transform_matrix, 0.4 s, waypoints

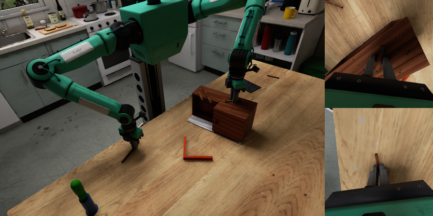R 336 -447 774, 0 0 -100, 94 34 0, 5. L 582 6 935, 0 0 -100, 80 -60 0, 21. Base. Camera 1002 -740 1544, -63 47 -61, 65 75 -10
right matrix: -0.336 0.942 0.000 0.336 0.942 0.336 0.004 -0.447 0.004 0.001 -1.000 0.774; gripper: 0.005
left matrix: 0.604 0.797 0.002 0.582 0.797 -0.604 -0.002 0.006 0.000 0.003 -1.000 0.935; gripper: 0.021
base: 0.000 0.000 0.000

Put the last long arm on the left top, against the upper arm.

right matrix: -0.336 0.942 0.001 0.337 0.942 0.336 0.002 -0.446 0.002 0.002 -1.000 0.782; gripper: 0.000
left matrix: 0.604 0.797 -0.003 0.582 0.797 -0.604 -0.002 0.005 -0.003 -0.001 -1.000 0.940; gripper: 0.026
base: 0.000 0.001 0.000
